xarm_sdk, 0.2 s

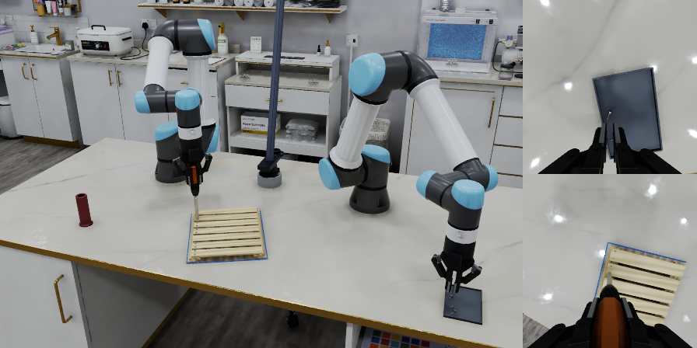R 406 -127 184, 1 2 -100, -62 78 1, 30. L 563 722 57, 0 0 -100, 20 98 0, 8. Camera 1807 642 905, -85 -32 -41, -34 94 -2
right.set_servo_cartesian([406.5, -127.2, 184.2, 179.6, 1.2, -141.7])
right.set_gripper_position(300)
left.set_servo_cartesian([563.2, 722.4, 56.8, -179.9, 0.1, 168.5])
left.set_gripper_position(80)

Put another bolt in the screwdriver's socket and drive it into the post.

right.set_servo_cartesian([406.1, -127.5, 179.8, 179.7, 1.3, -141.7])
right.set_gripper_position(212)
left.set_servo_cartesian([563.1, 722.4, 56.8, -179.8, 0.1, 168.5])
left.set_gripper_position(90)
